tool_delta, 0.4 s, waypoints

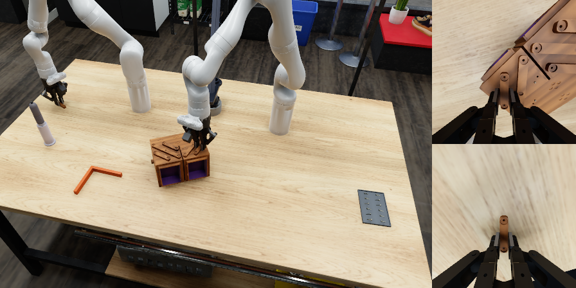R -741 1017 1312, 0 100 0, -60 0 -80, 13. L -49 886 893, 0 100 0, -89 0 47, 17. Camera 1046, 1 70 71, 100 -1 0

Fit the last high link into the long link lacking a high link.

R549498452505509503488 L493504453478504483500
